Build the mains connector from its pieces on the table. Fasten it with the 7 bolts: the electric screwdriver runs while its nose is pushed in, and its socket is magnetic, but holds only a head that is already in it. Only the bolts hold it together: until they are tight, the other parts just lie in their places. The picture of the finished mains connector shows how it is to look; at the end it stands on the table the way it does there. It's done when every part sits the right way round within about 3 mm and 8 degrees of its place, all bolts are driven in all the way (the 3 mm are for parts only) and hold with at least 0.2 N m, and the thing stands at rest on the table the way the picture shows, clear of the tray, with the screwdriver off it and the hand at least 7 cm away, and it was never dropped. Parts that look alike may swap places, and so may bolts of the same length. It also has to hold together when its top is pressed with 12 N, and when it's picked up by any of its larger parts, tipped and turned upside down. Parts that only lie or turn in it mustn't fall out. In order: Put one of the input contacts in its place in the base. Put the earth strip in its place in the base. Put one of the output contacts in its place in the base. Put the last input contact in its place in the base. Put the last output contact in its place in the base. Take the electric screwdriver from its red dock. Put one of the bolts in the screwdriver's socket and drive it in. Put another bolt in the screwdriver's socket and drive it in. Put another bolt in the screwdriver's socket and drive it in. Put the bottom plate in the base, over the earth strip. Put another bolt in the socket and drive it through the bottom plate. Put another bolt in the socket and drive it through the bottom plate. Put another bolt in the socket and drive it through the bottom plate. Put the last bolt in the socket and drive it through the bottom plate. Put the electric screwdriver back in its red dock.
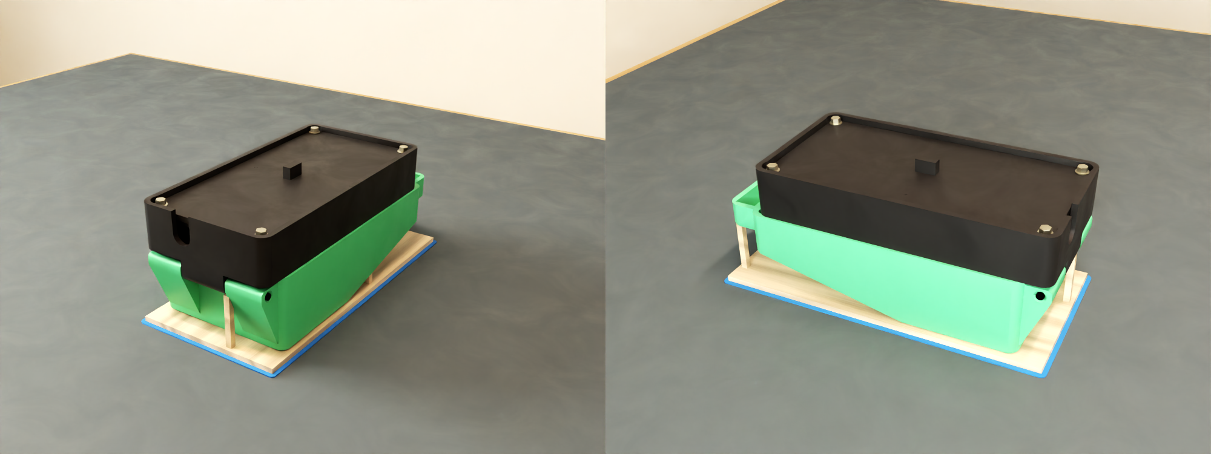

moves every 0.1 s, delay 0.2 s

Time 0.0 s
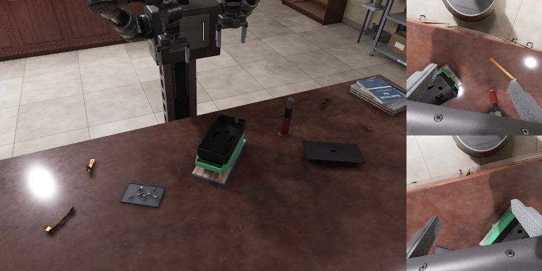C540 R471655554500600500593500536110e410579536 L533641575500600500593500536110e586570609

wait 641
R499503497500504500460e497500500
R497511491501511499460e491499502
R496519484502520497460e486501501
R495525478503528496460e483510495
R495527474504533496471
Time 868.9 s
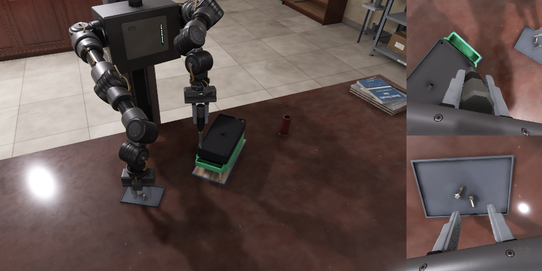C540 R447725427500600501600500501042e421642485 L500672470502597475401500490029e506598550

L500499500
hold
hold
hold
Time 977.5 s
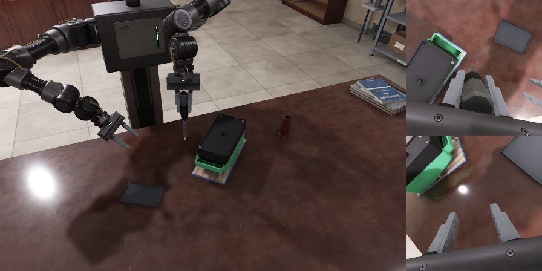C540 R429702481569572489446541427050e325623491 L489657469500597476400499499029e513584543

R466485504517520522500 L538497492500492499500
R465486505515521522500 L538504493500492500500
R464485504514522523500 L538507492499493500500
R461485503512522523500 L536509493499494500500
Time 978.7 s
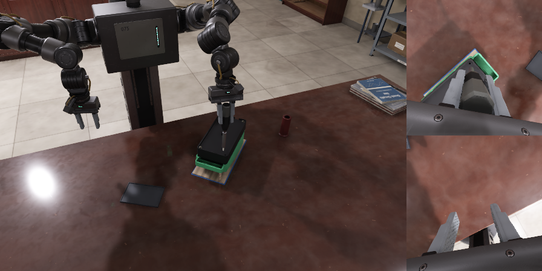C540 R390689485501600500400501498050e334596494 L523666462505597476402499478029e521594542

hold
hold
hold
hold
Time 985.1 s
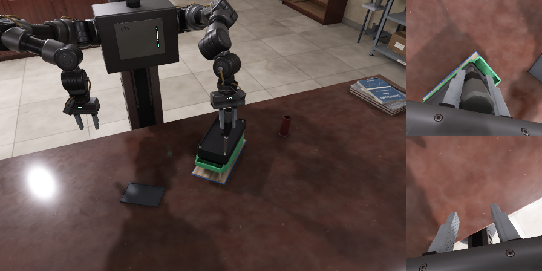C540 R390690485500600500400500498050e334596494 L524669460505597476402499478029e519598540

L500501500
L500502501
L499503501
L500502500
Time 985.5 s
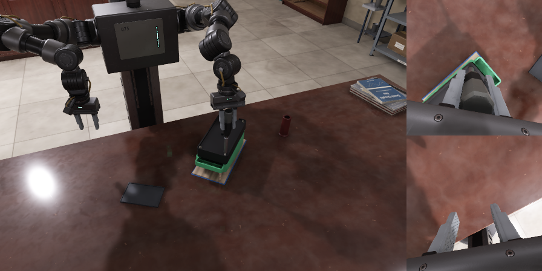C540 R390690485500600500400500498050e334596494 L524670460505597476402499478029e519598540

L500502500
L500502500
L499503500
L500502500
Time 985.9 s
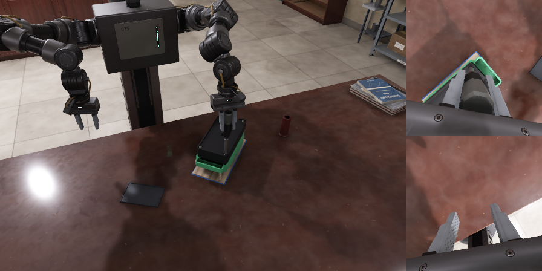C540 R390690485500600500400500498050e334596494 L524671460505597476402499478029e519599540

L500499500
hold
L500499500
hold
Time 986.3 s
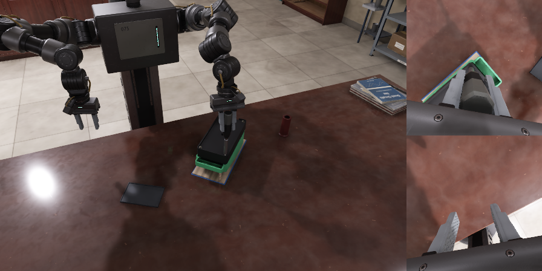C540 R390690485500600500400500498050e334596494 L524672460505597476402499478029e519599539

hold
hold
hold
hold
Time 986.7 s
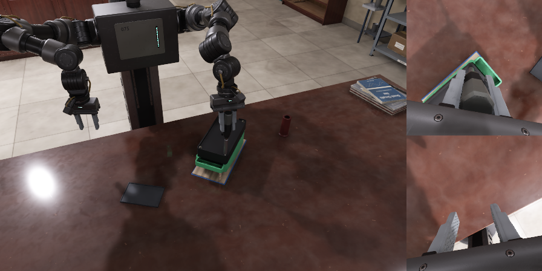C540 R390690485500600500400500498050e334596494 L524672460505597476402499478029e519599540

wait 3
L500503500
L500507500
L500510500
L500509500
hold
hold
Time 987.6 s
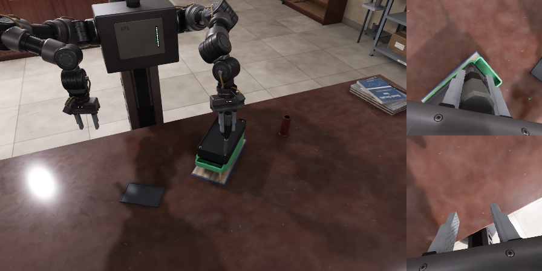C540 R390690486500600500400500498050e334596494 L524673460505597476402500478029e520600540

hold
hold
hold
hold
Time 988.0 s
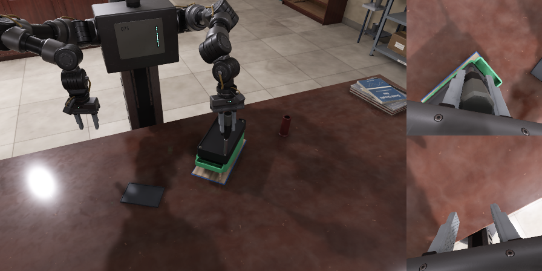C540 R390690485500600500400500498050e334596494 L524673460505597476402500478029e520600540

hold
hold
hold
L500507500
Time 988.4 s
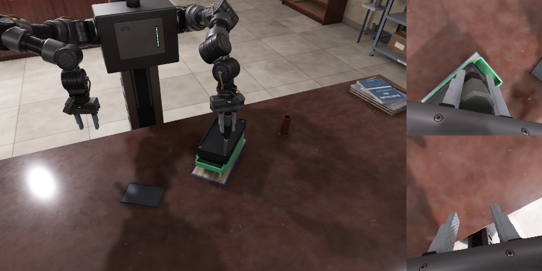C540 R390690485500600500400500498050e334596494 L524673460505597476402500478029e520600540

hold
hold
L500506499
hold
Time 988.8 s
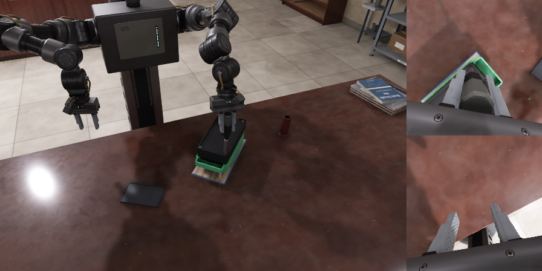C540 R390690485500600500400500498050e334596494 L524673460505597475402500478029e520600540

L500506499
L500506500
hold
L500506500
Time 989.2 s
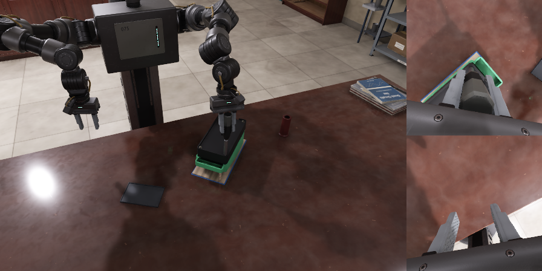C540 R390690485500600500400500498050e334596494 L524673460505597476402500478029e520600539

L500507499
hold
hold
hold
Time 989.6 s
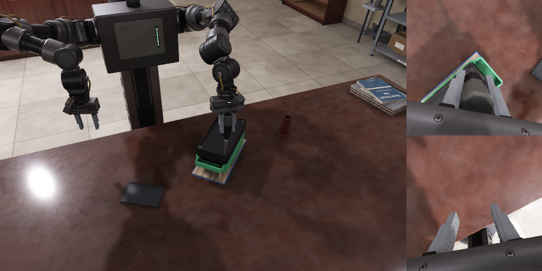C540 R390690485500600500400500498050e334596494 L524674460505597476402500478029e520600539

hold
hold
hold
L500506500
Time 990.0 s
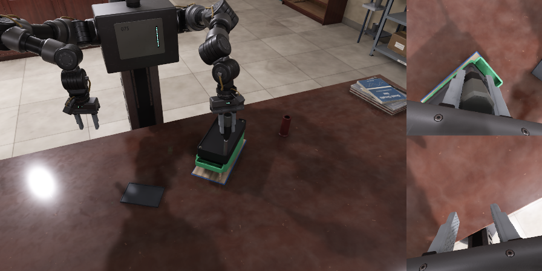C540 R390690485500600500400500498050e334596494 L524674460505597476402500478029e520600539

hold
hold
L500506499
hold
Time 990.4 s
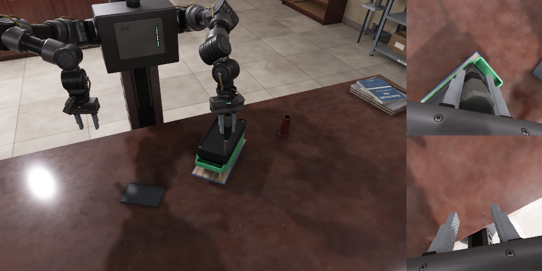C540 R390690485500600500400500498050e334596494 L524674460505597476402500478029e520600539

hold
L500506500
hold
hold
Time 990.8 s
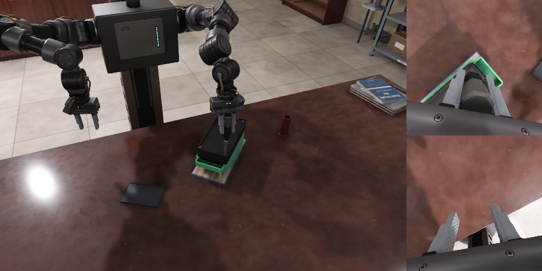C540 R390690485500600500400500498050e334596494 L524674460506597476403500477029e520600539

L500506499500500501500
hold
Le503515496
hold
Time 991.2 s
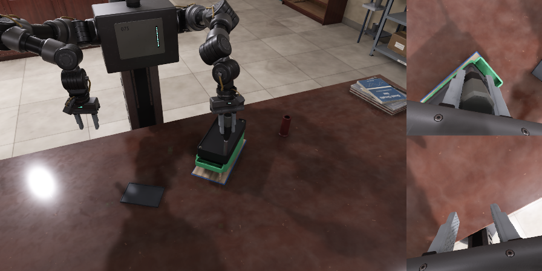C540 R390690485500600500400500498050e334596494 L524674460505597475403500478029e521600539

hold
hold
hold
L500504500
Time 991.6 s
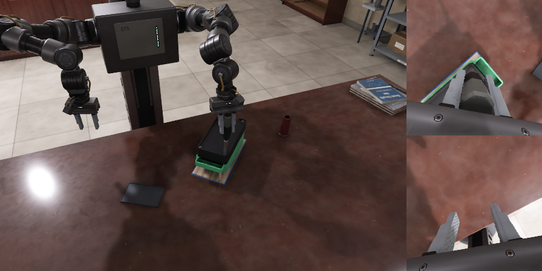C540 R390690485500600500400500498050e334596494 L524674460505597476403500478029e521603539

L500500499
L500495499
L500491499
L500489500
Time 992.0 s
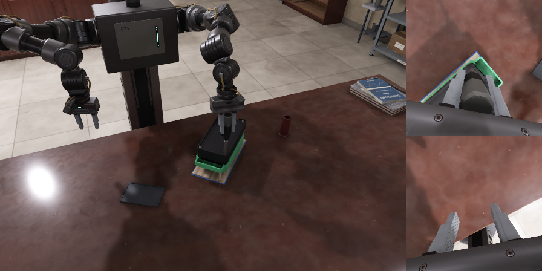C540 R390690485500600500400500498050e334596494 L524673460505597476403499478029e521603539

L500489500
L499494501
hold
hold
